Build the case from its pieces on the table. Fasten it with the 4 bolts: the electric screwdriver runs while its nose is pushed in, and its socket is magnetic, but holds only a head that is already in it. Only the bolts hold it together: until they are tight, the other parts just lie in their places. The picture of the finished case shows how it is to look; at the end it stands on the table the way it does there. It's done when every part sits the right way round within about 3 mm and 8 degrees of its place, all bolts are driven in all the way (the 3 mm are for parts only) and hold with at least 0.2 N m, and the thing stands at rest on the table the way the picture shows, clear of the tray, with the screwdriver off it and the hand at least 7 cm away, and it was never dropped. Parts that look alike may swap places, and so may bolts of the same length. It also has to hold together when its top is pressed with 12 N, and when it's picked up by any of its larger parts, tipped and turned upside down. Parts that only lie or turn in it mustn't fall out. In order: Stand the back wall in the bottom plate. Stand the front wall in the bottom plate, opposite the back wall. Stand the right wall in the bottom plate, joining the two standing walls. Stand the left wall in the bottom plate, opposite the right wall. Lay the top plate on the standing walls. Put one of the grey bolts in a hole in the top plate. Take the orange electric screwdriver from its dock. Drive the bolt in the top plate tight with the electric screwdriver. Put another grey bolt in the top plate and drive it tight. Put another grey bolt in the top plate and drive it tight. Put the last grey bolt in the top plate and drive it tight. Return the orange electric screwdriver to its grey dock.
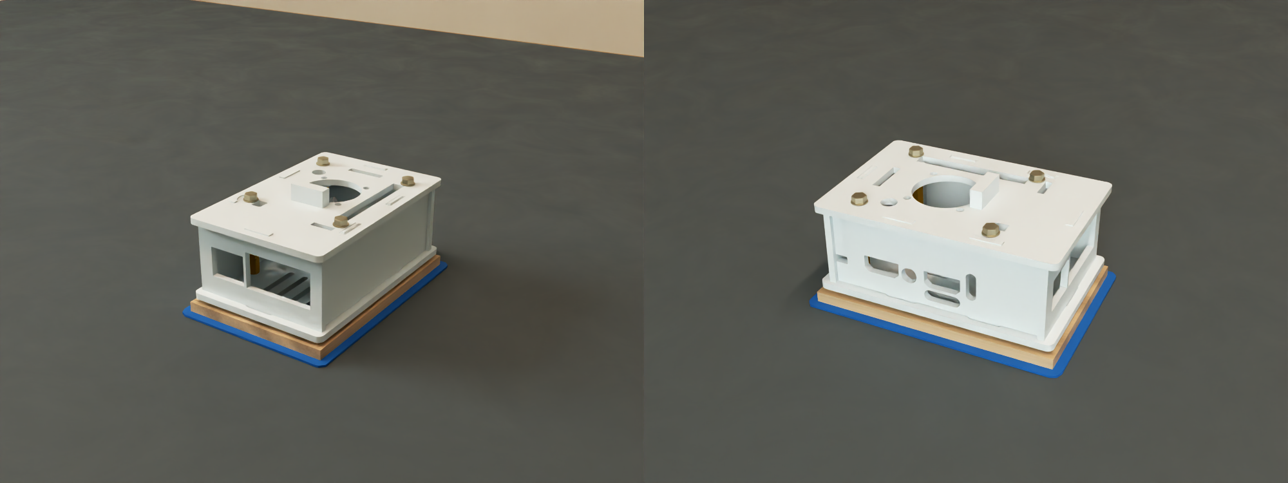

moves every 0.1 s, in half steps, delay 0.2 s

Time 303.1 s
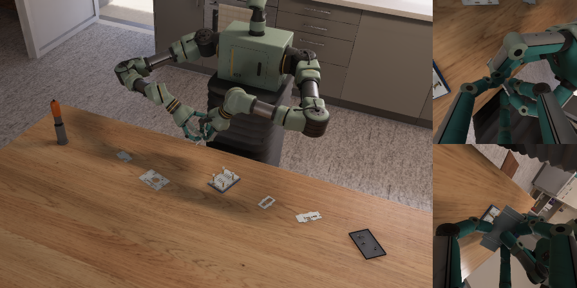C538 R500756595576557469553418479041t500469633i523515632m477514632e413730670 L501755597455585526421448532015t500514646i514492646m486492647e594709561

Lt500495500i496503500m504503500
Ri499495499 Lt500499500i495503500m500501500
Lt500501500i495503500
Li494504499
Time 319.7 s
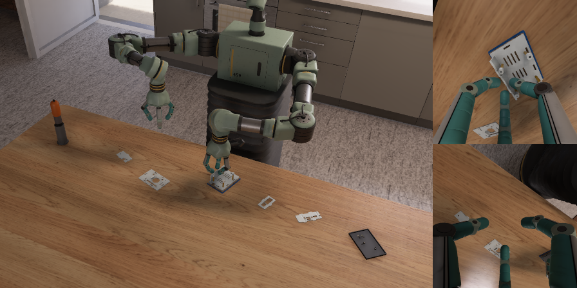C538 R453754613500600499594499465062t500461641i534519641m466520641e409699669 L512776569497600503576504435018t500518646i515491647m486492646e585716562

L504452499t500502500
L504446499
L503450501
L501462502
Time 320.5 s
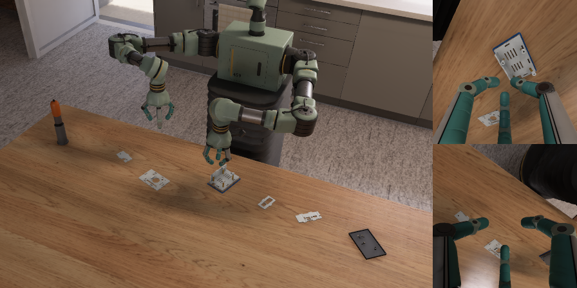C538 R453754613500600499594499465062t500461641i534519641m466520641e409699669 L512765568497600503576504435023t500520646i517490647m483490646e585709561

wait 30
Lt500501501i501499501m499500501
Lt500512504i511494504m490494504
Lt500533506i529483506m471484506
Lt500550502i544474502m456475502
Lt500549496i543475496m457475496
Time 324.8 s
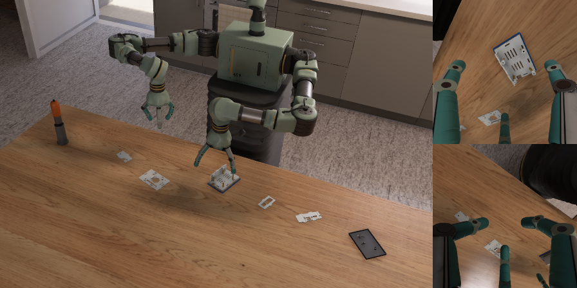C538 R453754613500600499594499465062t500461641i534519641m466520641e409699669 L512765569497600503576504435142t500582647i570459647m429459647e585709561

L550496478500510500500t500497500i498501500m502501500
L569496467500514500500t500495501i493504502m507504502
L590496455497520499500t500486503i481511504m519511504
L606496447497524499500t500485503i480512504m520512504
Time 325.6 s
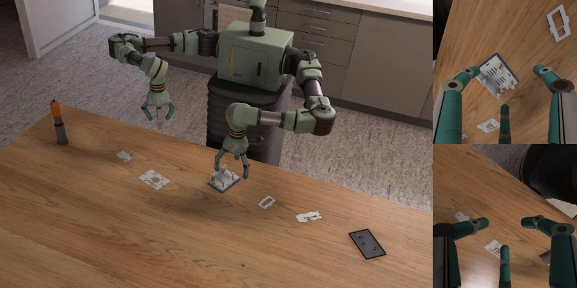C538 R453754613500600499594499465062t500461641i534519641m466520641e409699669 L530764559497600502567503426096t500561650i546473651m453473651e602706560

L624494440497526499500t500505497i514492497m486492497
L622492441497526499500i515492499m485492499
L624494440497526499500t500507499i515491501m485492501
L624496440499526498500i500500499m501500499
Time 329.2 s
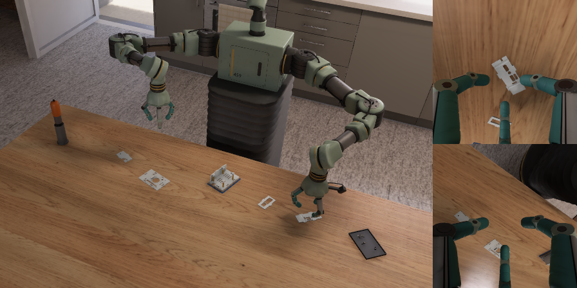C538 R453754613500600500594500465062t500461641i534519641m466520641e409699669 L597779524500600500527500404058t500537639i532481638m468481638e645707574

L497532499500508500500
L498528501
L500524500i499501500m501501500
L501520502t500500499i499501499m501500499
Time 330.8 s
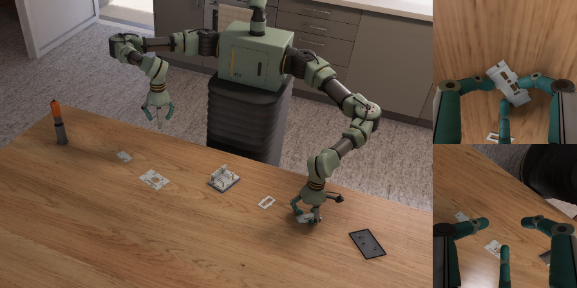C538 R453754613500600500594500465062t500461641i534519641m466520641e409699669 L596788523500600500522500402041t500532633i523486632m478486632e643711573

L499494506i499503499
L499484506m500503500
L501472504
L501458502t500493497i498504498m501504499
L501450502i497505498
L501448502t500492497m502505499
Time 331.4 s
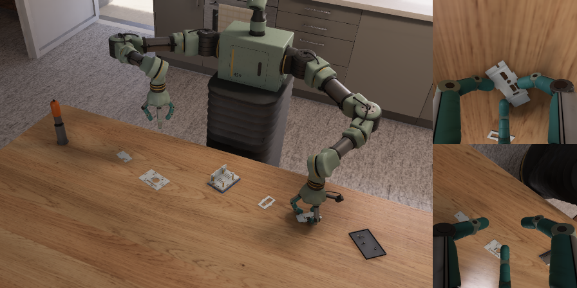C538 R453754613500600500594500465062t500461641i534519641m466520641e409699669 L596786523500600500522500402041t500531633i523485632m478485632e644710573

L499454503
L499466503
Lt500492496m502505498
L499488503
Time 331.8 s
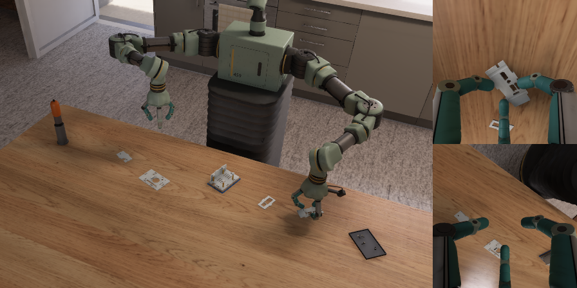C538 R453754614500600500594500465062t500461641i534519641m466520641e409699669 L597780523500600500522500402041t500531634i523485632m478485632e645707573

hold
Lm501505498
hold
hold
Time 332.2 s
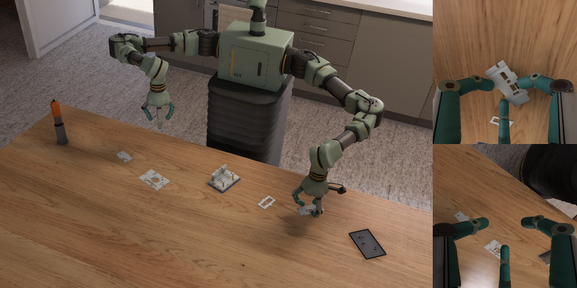C538 R453754613500600500594500465062t500461641i534519641m466520641e409699669 L596778523500600500522500402041t500531634i523485632m478485632e645706573

hold
Li498506498
hold
Rt500494503i505503503m495503503
Rt500480507i517510507m483510507 Lm500506499
Rt500468507i529517507m471517507
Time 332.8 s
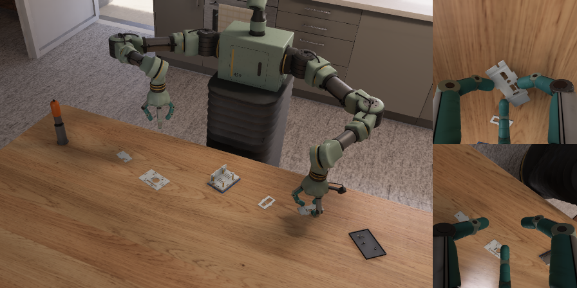C538 R453754613500600500594500465064t500460641i535520641m465520641e409699669 L596778523500600500522500402041t500531634i523485632m478485632e645706573

Rt500467503i529517503m470517503
hold
Rt500490499i511506498m489506498
Rt500493499
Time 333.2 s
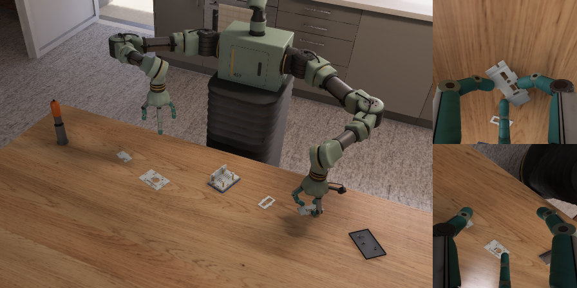C538 R453754613500600500594500465137t500423648i566538648m434538648e409699669 L596778523500600500522500402041t500532634i523486632m478485632e645706573

Lt500491495
Rt500498499
R501498502500498500500t500503500i498499500m502499500 L499496503
R506496501499488498500t500505501i494497502m505497502 L498484504
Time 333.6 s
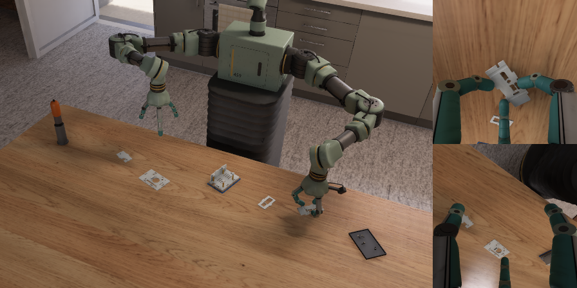C538 R453754613500600500594500465142t500417647i571541647m429541647e409699669 L596778523500600500522500402041t500532633i523485632m478485632e645706573

R513496498498474497500t500509503i489494504m511494504 L493468507
R524492493494452492500t500513504i483490505m517490505 L485446513500498500500
R533490487492430488500t500513503i483491504m517490504e505492487 L475428520501498502500
R542488483490412485500t500511501i486492502m514492502 L460416530502494506500
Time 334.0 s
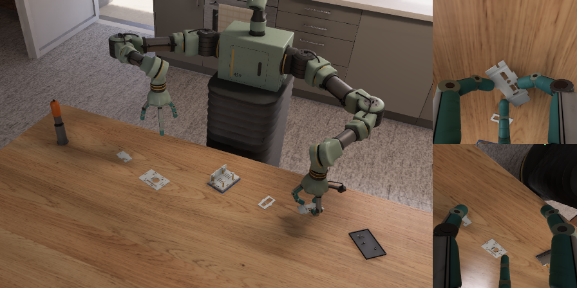C538 R454753613502600499597498475127t500426649i561535650m439535650e409699668 L596775524500600500522500402041t500532633i523485632m477485632e645705573

R550488481487400485500t500505500i493496500m507496500 L448414541504490509500
R553484478483394482500t500506499i493496499m507496499 L430426553507482514500
R555484477480392482500i496497498m504498498 L416444565511476519500
R555484477477392484500t500508498i493496497m507496497 L404466576515472526500
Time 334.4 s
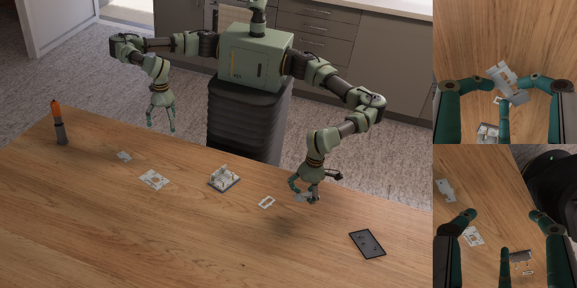C538 R461752610511599496597491523098t500437651i547527652m453527652e410698666 L588763529496600501526502404041t500532633i523485632m477485632e645701573

R555486477474392484500t500508498i494496497m506496497 L397480583518468529500
R553486478471392486500t500513497i490494496m510494496 L392488586521464531500
R553488478468392485500t500519496i485492495m515491495 L388490588523464533500
R554488480465394488500t500517496i486492495m514492495 L388492591524464532500e483538492
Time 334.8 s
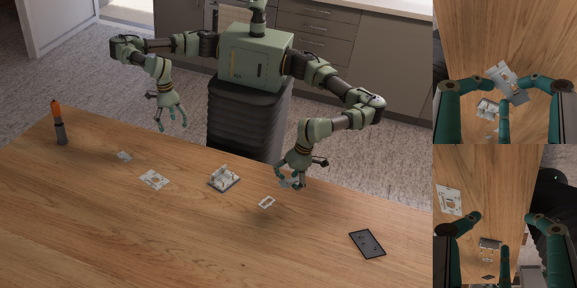C538 R470750606522597493568490572077t500448648i538522648m462522648e411698663 L573759540482598507540514409041t500531633i523485632m477485632e644703573

R554488483462394487500t500501500i503502500m497502500 L389492593526464531500
R554486483459396489500t500497501i507504501m493504501 L388492591529464531500
R554486483456396489500t500501501i504502502m496502502 L387496590530464530500
R555486482453398491500i495497500m505497500 L386498588533466531500
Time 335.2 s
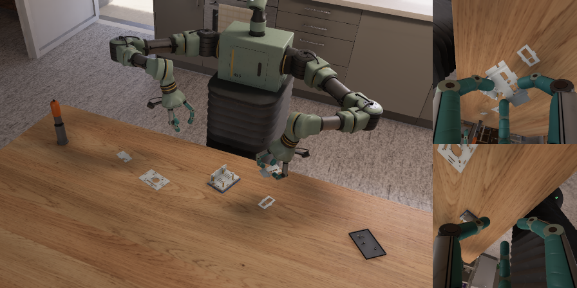C538 R477748603531595491526501597058t500460646i531518645m470517646e412698661 L558758552467593514551530419041t500531633i523485632m477485632e642707572

R556484479450398491500t500509499i487493498m513493498 L383498587533466531500
R557484478448400492500t500511497i483490495m517490495 L384498589535468530500
R557486478447402493500t500512496i484491494m516491494 L387498590536468528500
R556486479445406494500t500512497i486492495m514492495 L390498590538470527500
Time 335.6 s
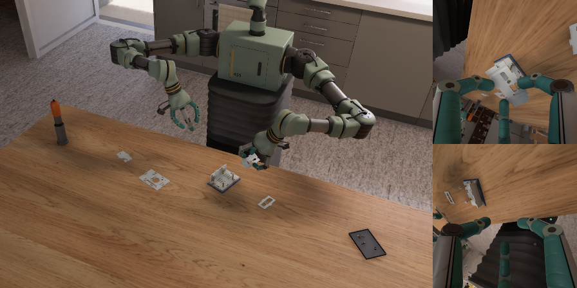C538 R487746599542590488468528590041t500467645i523514644m477513645e413700657 L537758567448583521558553438041t500531633i523486632m477485632e636718570

R551486479443410495500i492495498m508495498 L390498590538470527500e443574498
R544488482451424495500t500507499i493496498m507496498 L393496585539474524500
R535492488458438495500t500505500i496497500m504498500 L401494578535476522500
R524494493469458497500t500506499i495497499m505497499 L416494565530482518500
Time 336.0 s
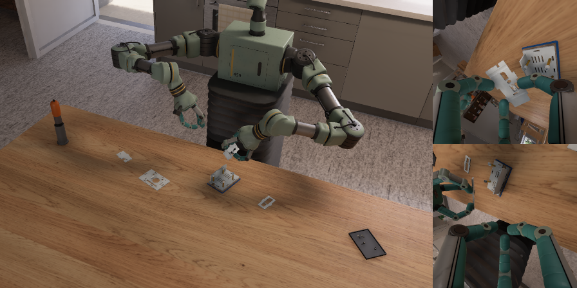C538 R495744596551585485433550555013t500479642i510506640m490506640e415703653 L520757580434570527558571460041t500531633i523486632m477485632e628729570

R517496496479472497500t500506499i495497499m506497499 L434494552525486515500
R509496499487484499500t500494505i512507507m488507507 L456496538518490512500
R506498501t500492505i513508507 L472496526
L487496516508496504500
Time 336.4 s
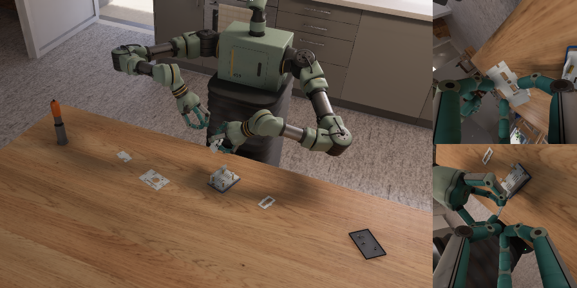C538 R498744594555582484425557534006t500484643i508504641m492504641e415704652 L508757589426560530555580475041t500531633i523486632m477485632e620738571

L494496509
hold
Rm499501500
hold
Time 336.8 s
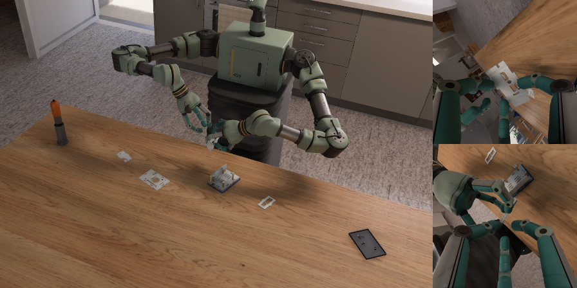C538 R498744594555582484425557532029t500477646i519511647m481511647e415705652 L506756591424558531554582479041t500531633i523486632m477485632e619740571

hold
Li499505499
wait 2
R504502499
R511512498e506502491
R519526496 Le499500498
R528536495e511516478
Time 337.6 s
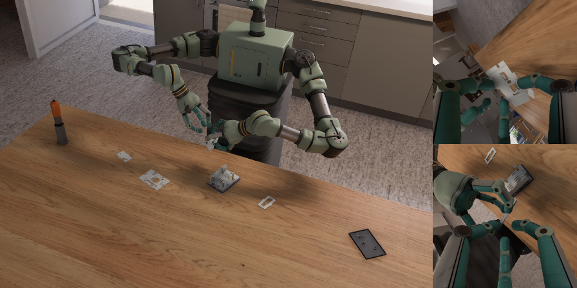C538 R499744594555582484425557532030t500477647i520511647m480512647e416705652 L506756591424558531554582479041t500531633i523486632m477485632e619740571

R531542496 Le498506497
R528538495
R524530493 L501492502498500501500
R521530495
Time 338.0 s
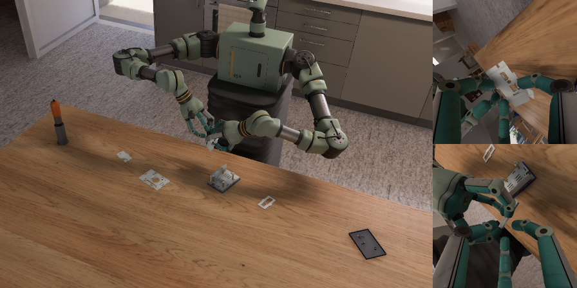C538 R503750593555582484425557532030t500477646i520511647m480512647e417707649 L506756591424558531554582479041t500531633i523486632m477485632e619740571

R518524498
R515518497
R512512499
hold
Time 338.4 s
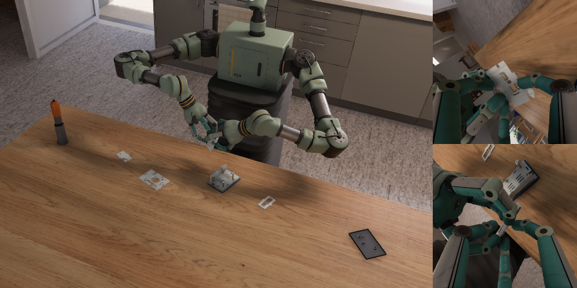C538 R505754592555582484425557532030t500477647i520511647m480512647e419709646 L506756591424558531553582479041t500531633i523486632m477485632e619740571

hold
hold
hold
hold
hold
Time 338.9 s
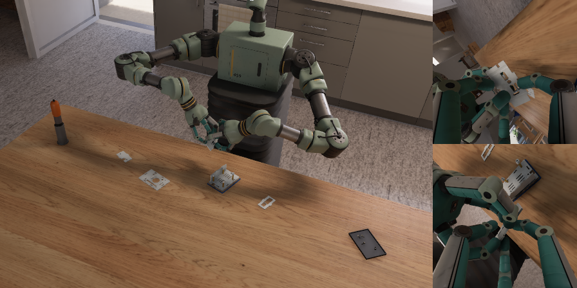C538 R506756592555582484425557532030t500477646i520511647m480512647e419710646 L506756591424558531553582479041t500531633i523486632m477485632e619740571

Rt500504500i496498500m504498500
Rt500505500m505497500
Rt500505500i495497500
Rt500505500i495497500m505497500
Rt500505500i495497500m505497500
Rt500505500i495497500m505497500
Rt500505500i499500499m505497499
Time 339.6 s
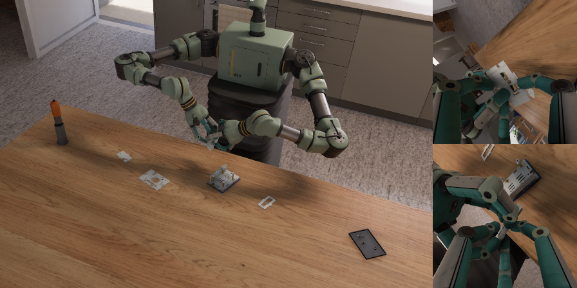C538 R506756592555582484425557532017t500484647i514508647m486508647e419710646 L506756591424558531553582479041t500531633i523486632m477485632e619740571

Rt500505500i500500499m506496499
Rt500505500
Rt500505500m505496499
Rt500500499m506496499
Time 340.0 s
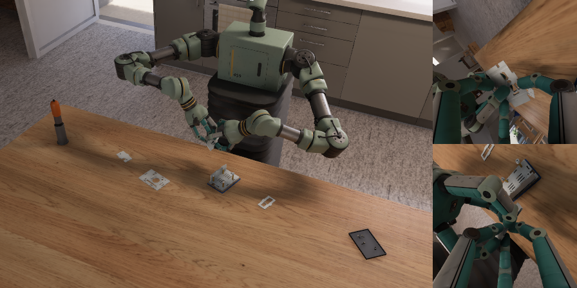C538 R506756592555582484425557532008t500490647i512508646m490507647e419710646 L506756591424558531553582479041t500531633i523486632m477485632e619740571

Rt500504498i496497498m506495496 L499498503
Rt500509494i489493494m512491491
Rt500515492i483490489m518488486 Lt500492496
Rt500515491i485490490m516488487 Li499506498
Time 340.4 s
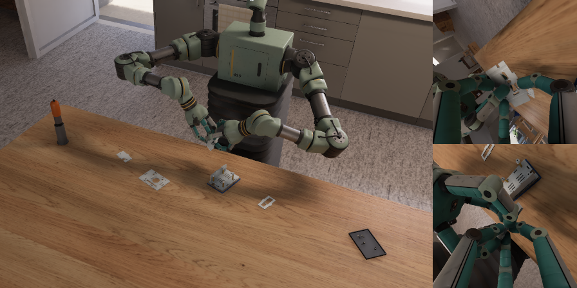C538 R506756592555582484425557532005t500491647i511507646m493506647e419710646 L506756591424558531553582479041t500531633i523485632m477485632e619740571

Ri486491491m516488488
Rt500514492
hold
Lt500495498i499503499m500503499
Lt500499500i500501500m500501500
Lt500502502i501499500m499499500
Lt500503503i503499500m497499500
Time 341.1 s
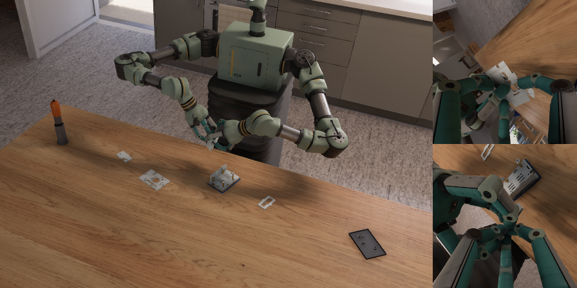C538 R506756592555582484425557532000t500492646i507506644m496506645e419710646 L506756591424558531553582479041t500531633i523485632m477485632e619740571

Lt500505505i504498500m496498500
Lt500507508i510495508m491495508
Lt500507507i509496509m490495510
Lt500503503m493497508
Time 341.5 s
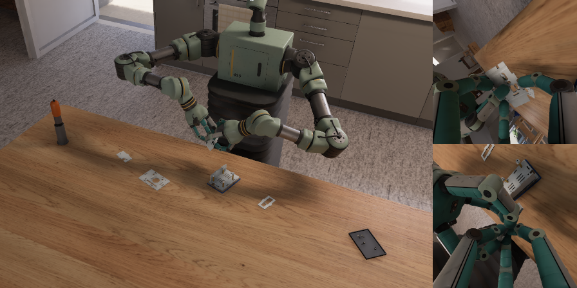C538 R506755592555582484425557532000t500492646i507506644m496506645e419710646 L506756591424558531553582479048t500535637i526484632m474484632e619740571

Lt500500499m498500502
Li502500501
Lt500501499
Lt500500499
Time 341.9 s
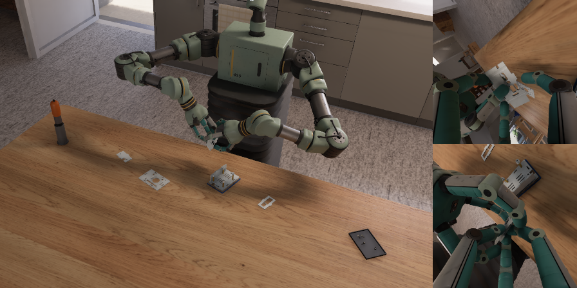C538 R506756592555582484425557532000t500492646i507506644m496506645e419710646 L506756591424558531553582479061t500539642i532480641m466480641e619740571

L506496501i502500501
L513488498
L525480495i503500501
L538470488i501500500
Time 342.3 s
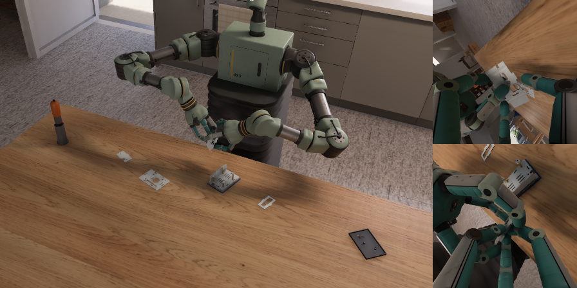C538 R506756592555582484425557532000t500492646i507506644m496506645e419710646 L506756591424557531553582479061t500539641i533481641m467480641e619740571

L544466487i500500499
L543466485i499500499
L535470488
L525478490
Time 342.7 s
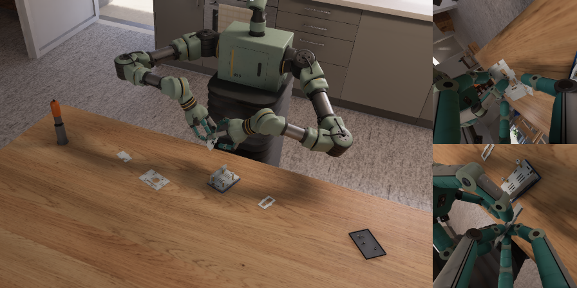C538 R506755592555582484425557532000t500492646i507506644m496506645e419710646 L512752589424558531553582479062t500539641i535481641m467480641e625736571

L515484494
hold
hold
hold
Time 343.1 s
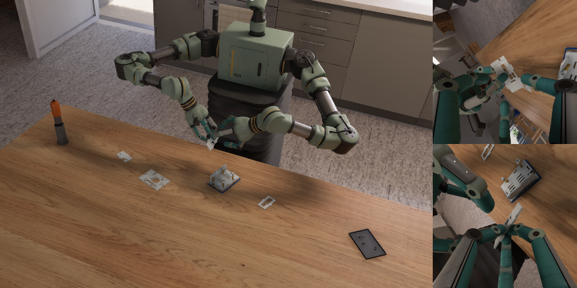C538 R506755592555582484425557532000t500492646i507506644m496506645e419710646 L516749587424558531553582479061t500539641i534481641m467480641e628734572

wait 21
B500501500
B502508500
B507521500
B512536500
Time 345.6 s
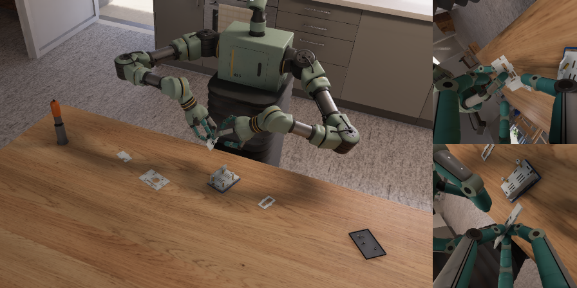C538 R506755592555582484425557532000t500492646i507506644m496506645e420710645 L516749587424558531553582479061t500539641i534481641m467480641e629734571

B515548500
B517556501
B519558501
B518555501
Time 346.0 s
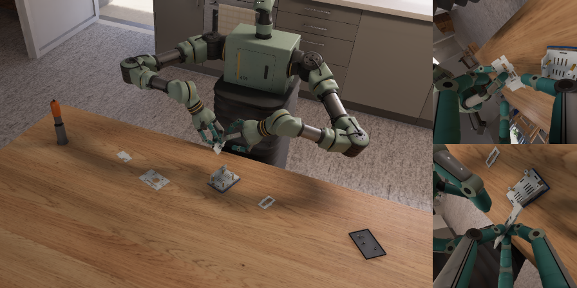C538 R519756582556582484425557532000t500492646i507506644m496506645e435710632 L528749576424558531554582479061t500539641i534481641m467480641e644734560

B515547500
B511536500
L496496508 B507522500
hold
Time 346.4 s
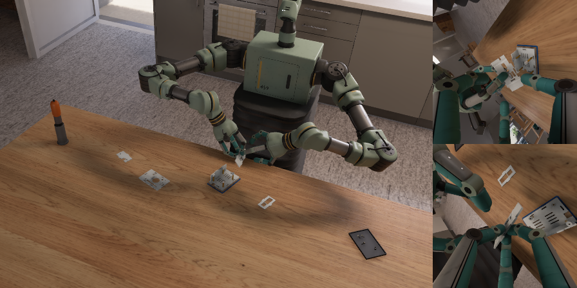C538 R535756568555582484424557532000t500492646i507506644m496506645e447710622 L545749563424557531553582479061t500539641i534481641m467480641e656734548

hold
hold
hold
hold
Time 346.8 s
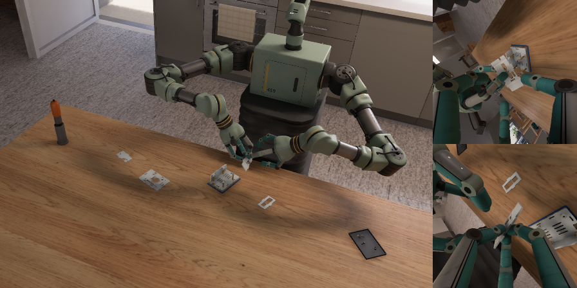C538 R539755565556582484425557532000t500492646i507506644m496506645e451710619 L548749560424558531553582479061t500539641i534481641m467480641e661734545

hold
hold
hold
hold
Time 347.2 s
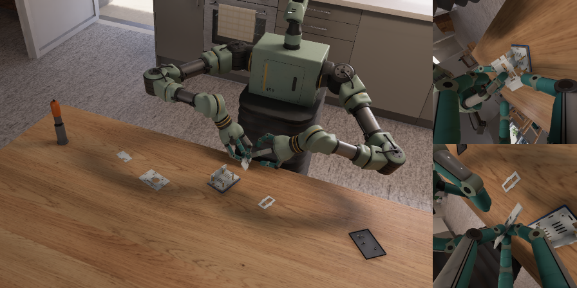C538 R539756565555582484424557532000t500492646i507506644m496506645e452710618 L549749560424557531553582479061t500539641i534481641m467480641e661734545

hold
hold
hold
hold
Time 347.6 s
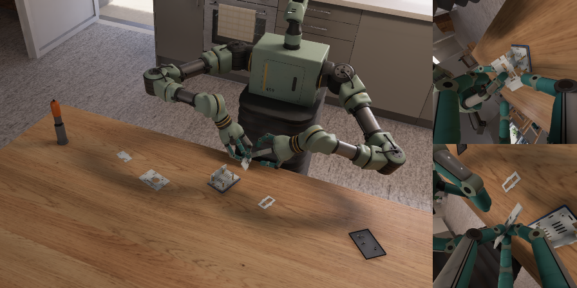C538 R539755565555582484425557532000t500492646i507506644m496506645e452710618 L549749560424558531553582479061t500539641i534481641m467480641e661734545

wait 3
L511498498497500495500
L523498494495500489500
R500498500506508501500 L546500483488502479500
R499500498514518503500 L568500475483504468500
R499502496528536505500 L591502467478504457500
R498504494541552506500 L609504461474506448500
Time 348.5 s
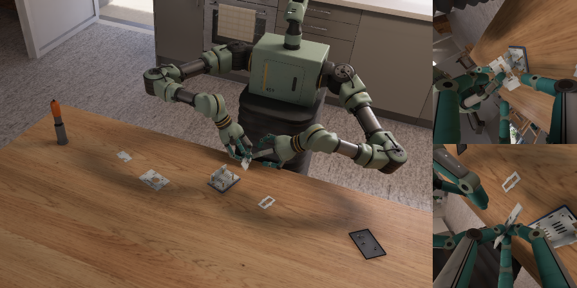C538 R539756565555582484425557534000t500492646i507506644m496506645e452709618 L553749558428563529558578476061t500539641i534481641m467480641e663730544

R496504491550568509500 L622506458472506442500
R495506489556578510500 L628506456470508438500
R495506489558586514500 L628504456470508435500
R495506489556590515500 L625502456470508435500
